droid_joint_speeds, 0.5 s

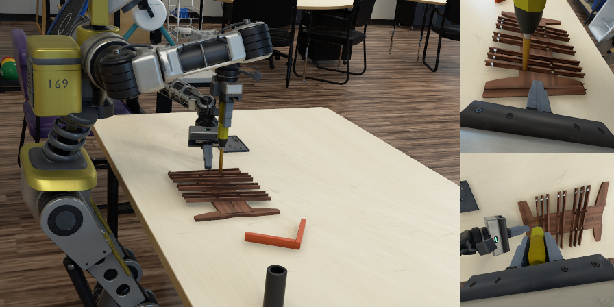R joints 106 8 -106 94 -76 75 82, 399 27 937, 1 0 -100, 0 -100 0, 31. L joints 53 47 -82 93 -61 53 -84, 377 78 789, -20 -76 -62, -97 26 0, 0. Torso joints 385. Base. Camera -263 -1587 1481, 37 86 -34, 93 -37 7

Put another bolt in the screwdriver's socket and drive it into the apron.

[0.00, 0.00, 0.00, 0.00, 0.00, 0.00, 0.00, 0.81, 0.00, 0.00, 0.00, 0.00, 0.00, 0.00, 0.00, 1.00, 0.000, 0.000, 0.000, 0.000]
